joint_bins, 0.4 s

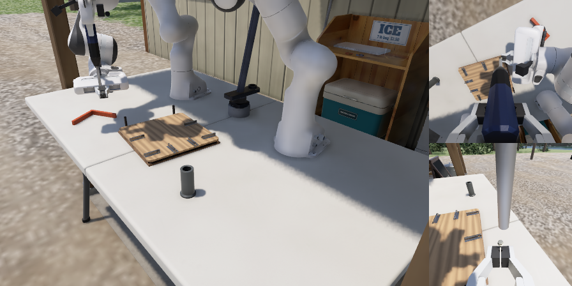R joints -63 36 68 141 94 37 -162, 543 -178 172, 35 90 -26, 93 -36 0, 2. L joints 28 35 31 62 -17 86 32, 551 -162 401, 0 -1 -100, -37 -93 1, 33. Camera 945 967 587, -56 -68 -48, -77 64 0

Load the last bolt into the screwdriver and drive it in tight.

130 130 127 127 132 127 125 0 128 128 128 128 128 128 128 0
